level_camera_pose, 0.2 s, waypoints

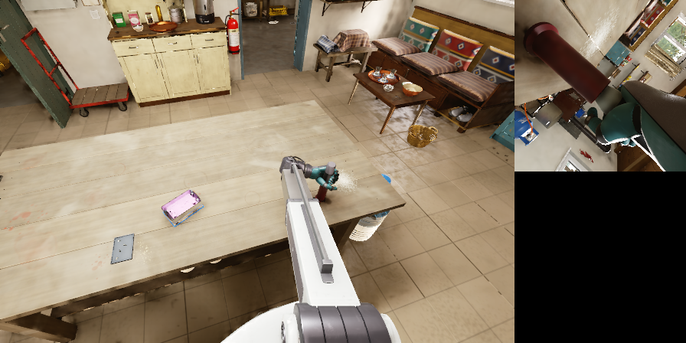R 347 769 625, 69 11 -72, 70 18 70, 0, tips 36 54 109, 19 35 83, 5 30 80, -8 28 78, -20 31 76. Base. Camera 905, 0 73 68, 100 0 0
R587692406569511428570518570000t500500500i500500500m500500500r500500500l500500500 B500500500

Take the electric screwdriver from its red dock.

R587692406569511428570518569000t499514490i500496489m500499495r500498494l503497486
